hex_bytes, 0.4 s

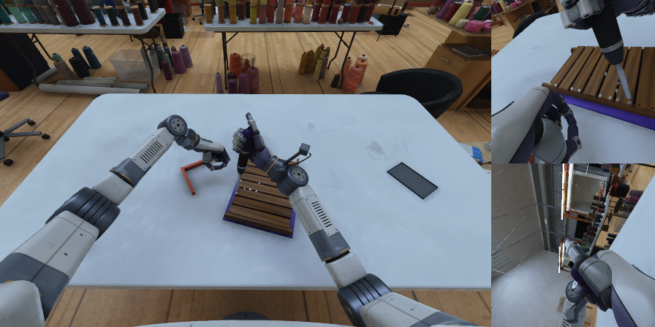R -45 387 437, -89 -46 -8, -13 7 99, 0, tips 67 95 78, 21 36 77, 5 36 75, -11 34 71, -29 45 71. L -95 593 478, 17 94 -31, -87 0 -48, 0, tips 18 -41 106, 20 -52 107, 7 -45 62, -10 -43 56, -22 -42 51. Base. Head 0 49. Camera 648, 0 76 65, 100 0 0

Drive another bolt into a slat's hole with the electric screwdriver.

8B274D6ED8C767362CFFF800800800800800800800800800800800800800800800800800800800800800FFF800800800800800800800800800800800800800800800800800800800800
